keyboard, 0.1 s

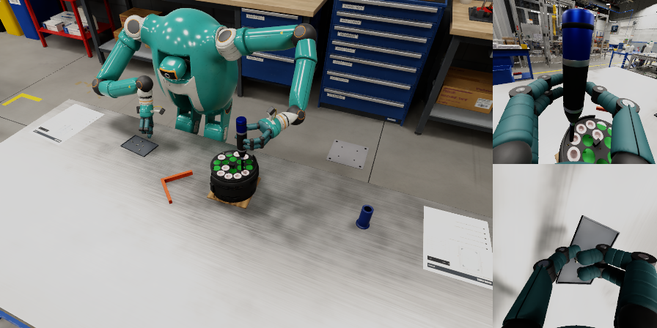R -454 969 1274, -3 95 -32, -9 -33 -94, 0, tips 0 0 145, 12 11 108, -12 11 109. L -16 720 918, -81 2 -58, -58 0 81, 28, tips 0 22 145, 12 -23 146, -12 -23 146. Base. Camera 1007, 0 67 74, 100 1 0

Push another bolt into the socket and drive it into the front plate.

L> f2 x15
